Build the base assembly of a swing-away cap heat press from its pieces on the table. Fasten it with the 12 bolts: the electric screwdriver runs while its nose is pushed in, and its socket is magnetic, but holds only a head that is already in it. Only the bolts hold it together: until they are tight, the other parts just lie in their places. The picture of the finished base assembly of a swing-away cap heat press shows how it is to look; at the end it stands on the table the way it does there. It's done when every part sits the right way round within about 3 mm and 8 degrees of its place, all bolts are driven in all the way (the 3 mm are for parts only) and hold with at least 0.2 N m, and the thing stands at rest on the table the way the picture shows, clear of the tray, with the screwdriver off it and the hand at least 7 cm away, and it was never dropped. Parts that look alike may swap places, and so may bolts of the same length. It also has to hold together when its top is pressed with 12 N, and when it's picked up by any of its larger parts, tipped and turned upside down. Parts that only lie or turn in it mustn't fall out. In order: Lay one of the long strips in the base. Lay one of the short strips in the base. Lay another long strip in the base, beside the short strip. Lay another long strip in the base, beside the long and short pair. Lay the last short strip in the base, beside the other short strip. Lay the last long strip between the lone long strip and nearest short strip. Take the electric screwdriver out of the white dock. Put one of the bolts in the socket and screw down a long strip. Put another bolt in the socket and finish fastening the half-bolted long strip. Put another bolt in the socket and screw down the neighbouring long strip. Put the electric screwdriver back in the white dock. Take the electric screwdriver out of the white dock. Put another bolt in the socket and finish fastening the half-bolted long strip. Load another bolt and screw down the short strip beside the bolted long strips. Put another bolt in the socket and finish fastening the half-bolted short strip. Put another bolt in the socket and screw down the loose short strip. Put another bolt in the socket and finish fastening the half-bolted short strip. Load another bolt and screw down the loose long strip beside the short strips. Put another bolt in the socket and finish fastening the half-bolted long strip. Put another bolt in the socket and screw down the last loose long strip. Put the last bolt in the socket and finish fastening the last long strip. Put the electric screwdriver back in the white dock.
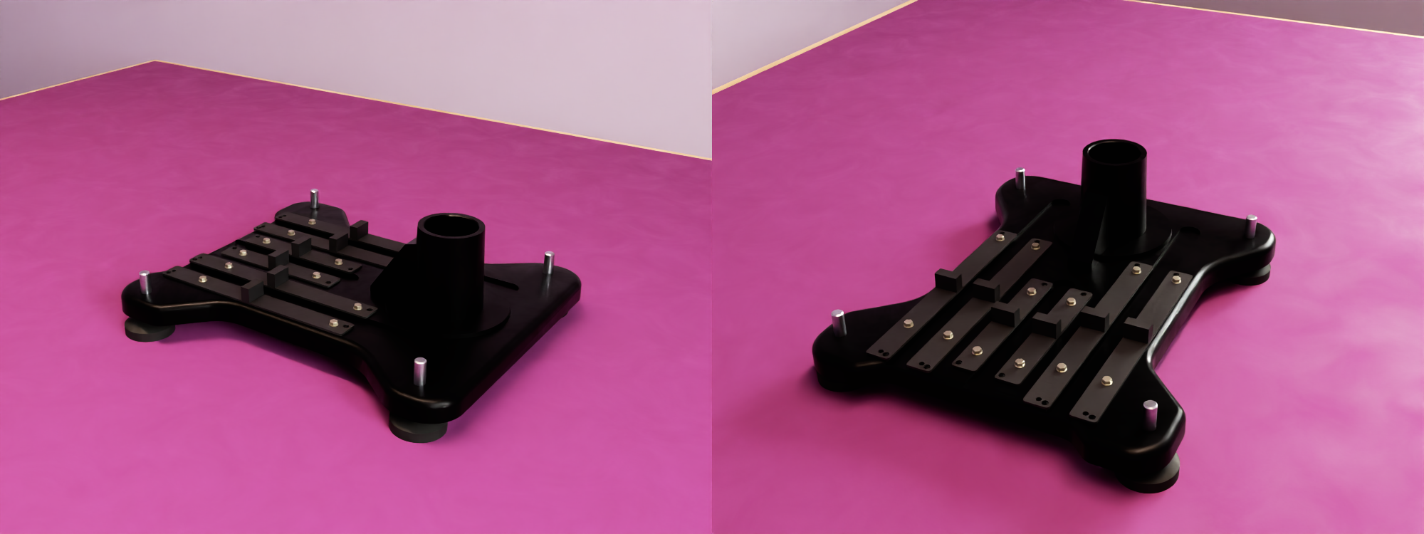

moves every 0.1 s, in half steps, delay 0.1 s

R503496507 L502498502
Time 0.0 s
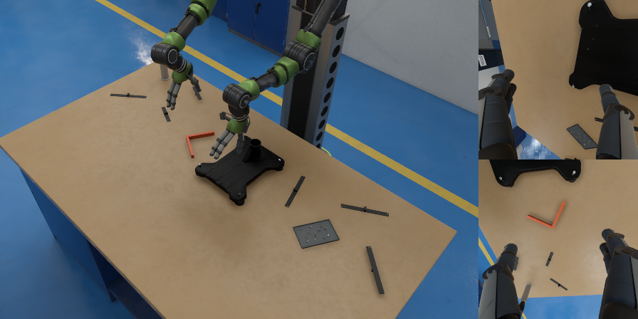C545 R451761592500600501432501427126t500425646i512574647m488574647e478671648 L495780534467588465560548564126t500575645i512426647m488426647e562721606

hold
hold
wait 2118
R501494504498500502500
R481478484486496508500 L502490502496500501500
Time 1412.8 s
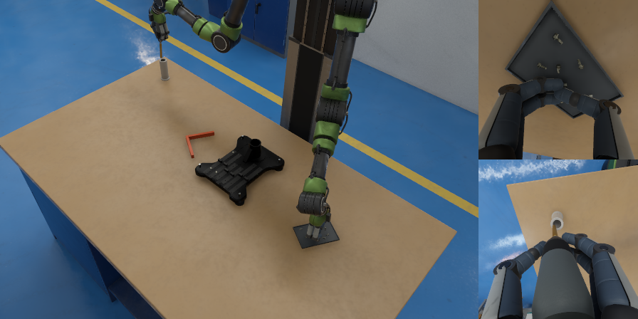C545 R407772726501600500571499430020t500476645i512514646m488513646e490740670 L578831477506599487556507583000t500503627i512498629m488498629e586738545

L502484500
L502486500
Lt500496498m500504498
Li500503498
Lm500503498
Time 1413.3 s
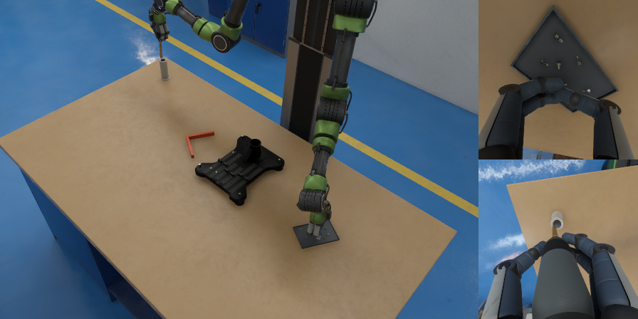C545 R407772726501600500571499430020t500476645i512514646m488513646e490740670 L578828477506599487556507582000t500503627i512498630m488498630e586738547

Lt500497498
Li500502498
Lt500496498
Li500503498
hold
hold
Lt500497498i500503498m500503498
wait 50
Rm500477487
hold
hold
Rm500477488
hold
hold
hold
hold
hold
hold
hold
hold
hold
hold
hold
hold
hold
hold
hold
hold
hold
hold
hold
R502488498 L502496500
R503472494 L502486500
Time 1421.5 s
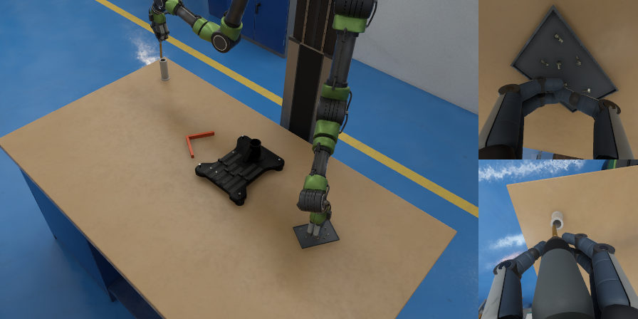C545 R407772726501600500571499430020t500476645i512514646m488513646e490740670 L578828477506599487556507582000t500503627i512498630m488497630e586738547

R506462481498498500500 L502476502500498502500
R511466451494496499500 L500472502
R517484420491492496500 L499474504501496504500
R524502397487490495500 L495480505501496504500
R530514386485490495500 L493486507501492506500
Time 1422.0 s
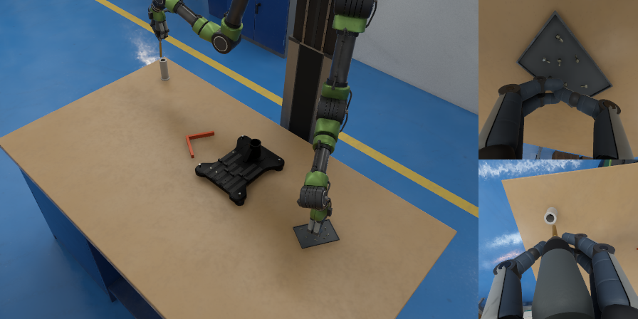C545 R408767718502600497573497431020t500476645i512514646m488513646e491741668 L578823478505599487555508583000t500503627i512498630m488497630e587739549

R535520382485490495500 L488492512500490510500
R539524383485490493500 L485496515502488513500
R542524384485490493500 L482500519501486515500
R546522385485488493500 L478502518501484515500
R548520385485488493500 L476504520501484516500
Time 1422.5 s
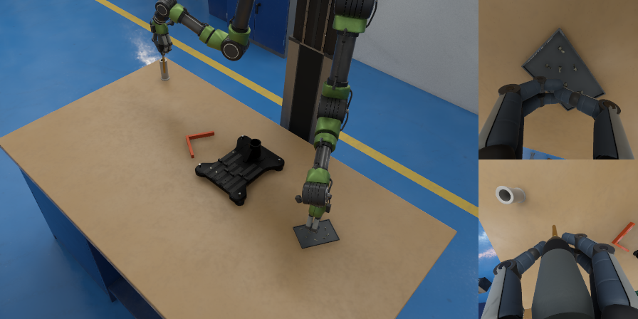C545 R415772692507599487577487438020t500476645i512514646m488513646e501743660 L575821480499599488548511587000t500503627i512498630m488497630e588740552

R550518385485490491500 L475504522503484517500
R550516387485490491500 L475506524504482519500
R548514387483490493500 L474504521504480519500
R544512384485488493500 L474502521503480519500
R543510382485488493500 L473502523505480517500
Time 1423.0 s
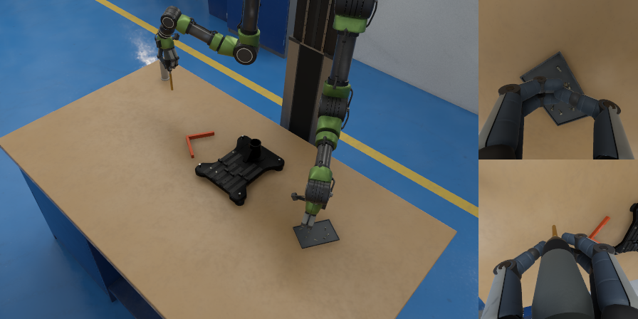C545 R426777667514597478581476447020t500476645i512514646m488513646e514745655 L568822485488599489534514593000t500503627i512498630m488497630e589741555

R543508382485488493500 L473502525505482517500
R545508382485488493500 L473500523505480517500
R546506385485488493500 L473498523505480517500
R550506385485488491500 L473498523507480518500
R552506388485488491500 L473496523507482518500
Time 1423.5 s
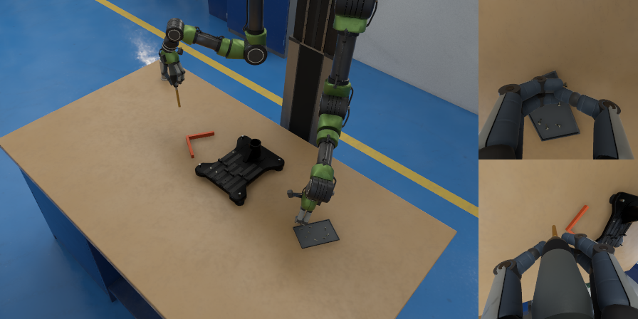C545 R435779640521593470584467457020t500476645i512513646m488513646e522744655 L562823490477597490517514597000t500503627i512498630m488497630e591742559

R556504388485486491500 L473494523507482518500
R562504390485486491500 L475492524507482516500
R565502392485486491500t500523491 L477492524509482516500
R569502395485486491500 L477490522509482516500
R572502398486486489500i500483492 L477490522509484516500
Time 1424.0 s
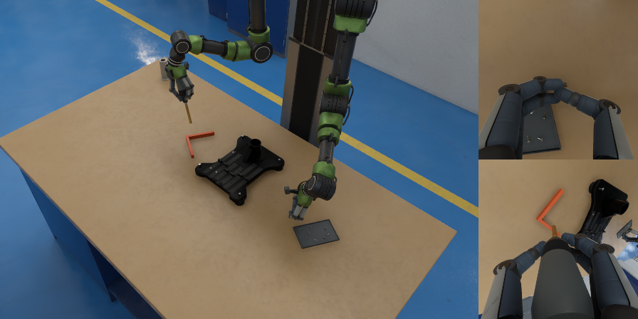C545 R448781615531588464585458470020t500476645i512513646m488512646e525744658 L556822495467594492502510600000t500503627i512498630m488497630e592743563

R574500398488488490500 L479490525508484514500
R574498398488488490500 L479488525510484514500
R576498398488488490500 L479488525510484514500
R576498400490488490500 L479486525510484514500
R574496400489490492500 L479488525510484514500
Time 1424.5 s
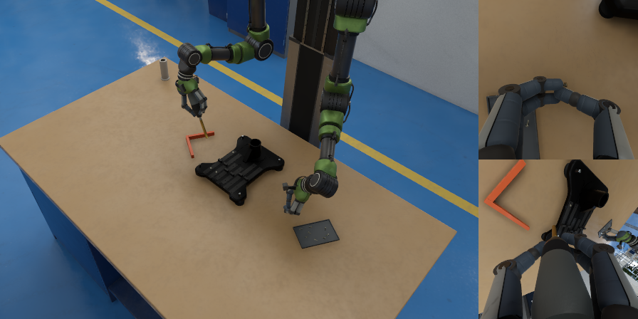C545 R465781592541582460584449482020t500476645i512513646m488512646e525744662 L550819500458590493488502599000t500503627i512498630m488497630e593744567

R572494398489490492500 L479486525511484516500
R570492397489490492500 L481488527511486516500
R571490395489490494500 L481486527511486516500
R573488396489492494500 L479486525512486514500
R574486398489492494500 L479484525513484515500
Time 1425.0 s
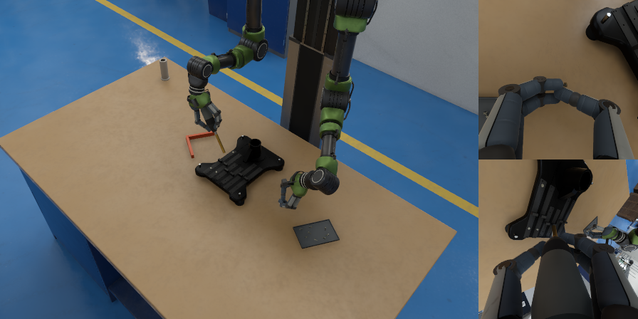C545 R481781569549577458582443493020t500476645i512513646m488512646e518744660 L545817505449586495477492597000t500503627i512498630m488497630e594744572

R576484400489492494500 L481484527513484515500
R580482403489492494500 L481482525513484517500
R585482406489492494500 L481482525513484517500
R586484414489492494500 L479482525513486517500
R582488424491494494500 L479482523513486517500
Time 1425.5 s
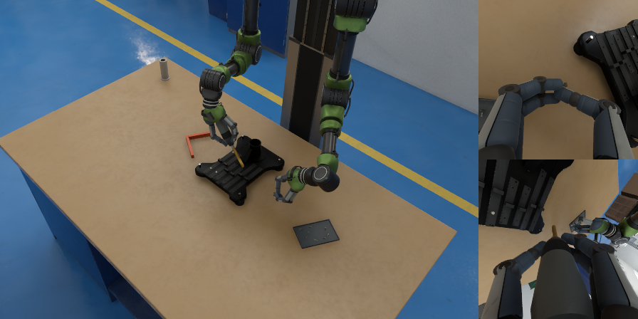C545 R498778547555571456580440502020t500476645i512513646m488512646e513745651 L540813510440580497467479592000t500503627i512498630m488497630e595745577

R573494437493494497500 L479482523513486515500
R559504448494496497500 L482484521512486514500
R544512462 L484486517510488512500
R530516473 L490490512
R519514485
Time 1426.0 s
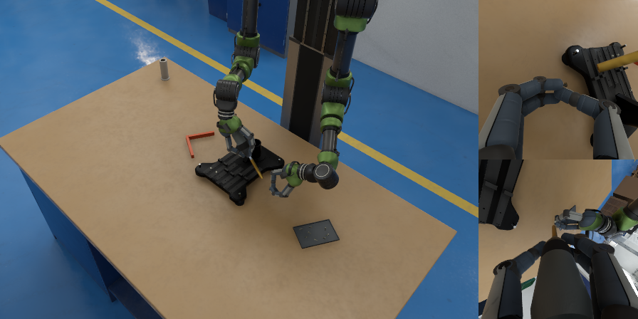C545 R514778533559567455578438508020t500476645i512513646m488512646e512744643 L536810515432573497461467586000t500503627i512498630m488497630e596745581

R509508494
hold
hold
hold
hold
hold
hold
hold
hold
hold
hold
hold
hold
hold
hold
hold
hold
hold
hold
Rm500478489
hold
hold
hold
hold
hold
hold
hold
hold
hold
hold
hold
hold
hold
hold
hold
hold
hold
hold
hold
Rt500524491
hold
hold
hold
Ri500484493
hold
hold
hold
hold
hold
hold
hold
hold
hold
hold
hold
hold
hold
hold
hold
hold
hold
hold
hold
hold
hold
hold
hold
hold
hold
Rt500524490
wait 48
Rm500479489
hold
hold
hold
hold
hold
hold
hold
hold
hold
hold
hold
hold
hold
hold
hold
hold
hold
hold
Ri500485493
hold
hold
hold
hold
hold
hold
hold
hold
hold
hold
hold
hold
hold
hold
hold
R502498502
R504502503500498502500
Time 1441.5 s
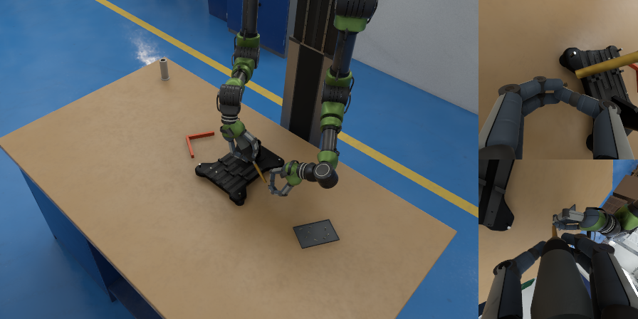C545 R516780531559567455578437508019t500476645i512513646m488512646e512744642 L535809515431572497460465585000t500503627i512498630m488497630e596745581

R507506505
R509508506497496504500
R509510506
R507508505497496504500
R507506505498498502500
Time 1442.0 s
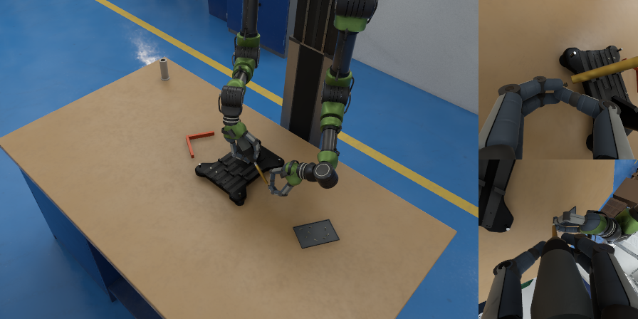C545 R518782531559567455578439511019t500476645i512513646m488512646e513744643 L535809515431572497460465585000t500503627i512498630m488497630e596745581

R506504503 L502496502
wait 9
Ri500485494
hold
R502498502
hold
hold
hold
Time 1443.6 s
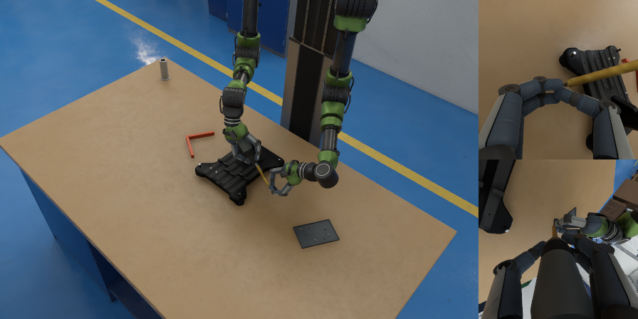C545 R519784531559567455578439512019t500476645i512513646m488512646e513744643 L535809515431572497460465585000t500503627i512498630m488497630e596745582

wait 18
Rm500479490
hold
hold
hold
hold
hold
hold
hold
R502496502
hold
R502498500
R502500500500498502500
R502500500495494505500
R502498500493490507500
R502498502492490509500
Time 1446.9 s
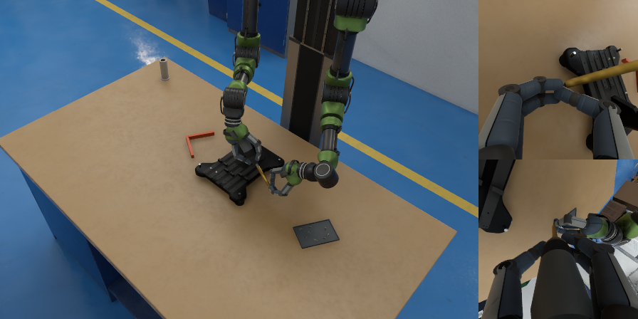C545 R519784531559567455579441514019t500476645i512513646m488512646e513744643 L535809515431572497460465585000t500503627i512498630m488497630e596745582

R502498502493492507500
R501500504498500502500
R501500504503506496500
R500500502507510493500 L500498502
R498500500510512492500t500524490
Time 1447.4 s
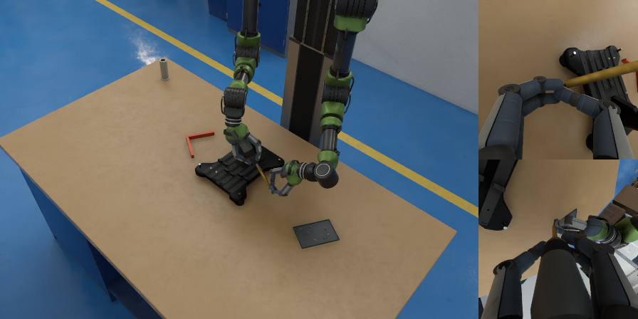C545 R519784531558568455580442517019t500476645i512513646m488512646e513744644 L535809515431572497460465585000t500503627i512498630m488497630e596745582

R500498498510514490500
R502498498510512492500
hold
R504498503500500500500
R503500505495494505500
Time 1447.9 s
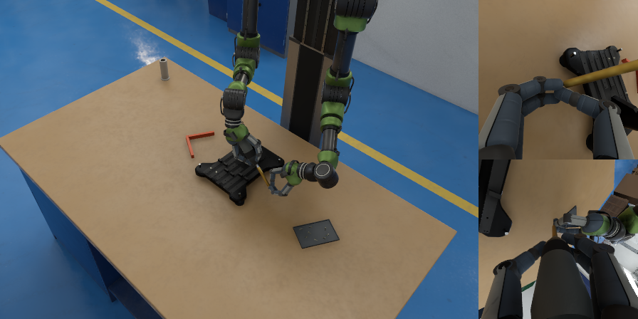C545 R519784530559567455577437507019t500476645i512513646m488512646e513744642 L535809515431572497460465585000t500503627i512498630m488497630e596745582

R501500504493492507500
hold
R500496502
R500496502500498500500
Lm500504498
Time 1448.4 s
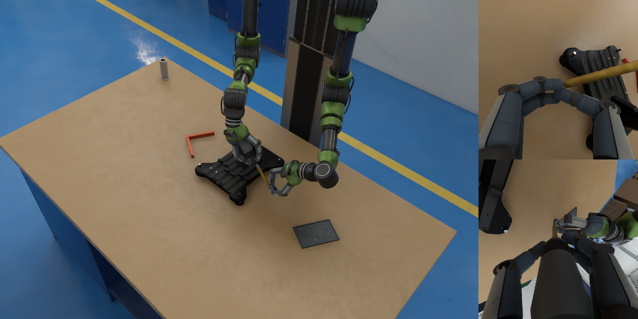C545 R519784531558567455579439512019t500476645i512513646m488512646e513744643 L535809515431572497460465585000t500503627i512498630m488497630e596745582

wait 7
Lm500503498
Lt500499500i500501499m500502499
Lm500501499
Lt500500501
Lt500501501i500499500m500501500
Lm500501500
hold
Lt500501501
hold
Lm500501500
Lt500501501
hold
Lm500500499
hold
R499496504
R499494506
R497492507
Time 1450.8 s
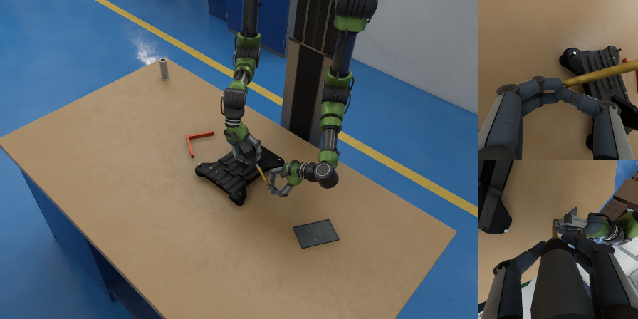C545 R519784531559567455579439512019t500476645i512513646m488512646e513744643 L535809515431572497460465585000t500504628i512496631m488496631e596745582

R494490509 Lm500501500
R494488509
R494486509 L500500502
R494486511
R494488509
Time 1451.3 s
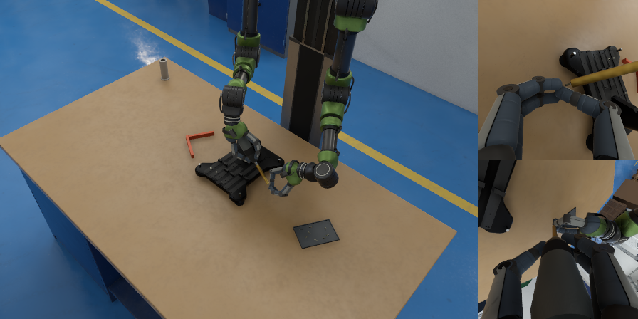C545 R518782532559567455579439512019t500476645i512513646m488512646e513744644 L535809515431572497460465585000t500505629i512496630m488496631e596745582

hold
hold
hold
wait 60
R497496504 L502500502
R492490509 L504506499
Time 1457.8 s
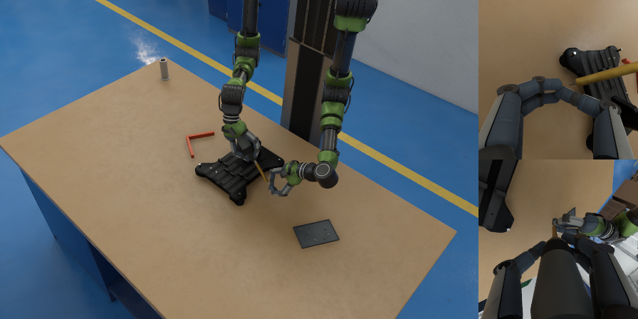C545 R518782533559567455578439512019t500476645i512513646m488512646e513744644 L535809515431572497460465585000t500505629i512496630m488496631e596745581

R487486516502500502500 L509510494500500498500
R481486523504498503500 L514514488499500496500
R476490530506496503500 L519514485499502494500t500501500
R468494539509492506500 L524516480498504489500t500503500i500498500m500498499
R460500549513490507500 L529518475497506483500t500507501i500494501m500494500
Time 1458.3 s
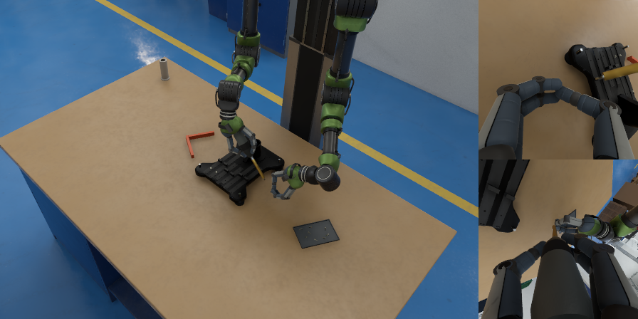C545 R514780537559569457579440512019t500476645i512513646m488512646e513744646 L538812513433574497460466585000t500505629i512496630m488496631e595745579

R454504560515486507500 L536520472496506479500t500508501i500492501m500492500
R448506570517486509500 L543520467494506477500i500493500
R445506575519486510500 L547518466495506475500
R442504579520486512500 L548518464497508473500i500498500m500498500
R442502581520486512500 L548516464497508473500
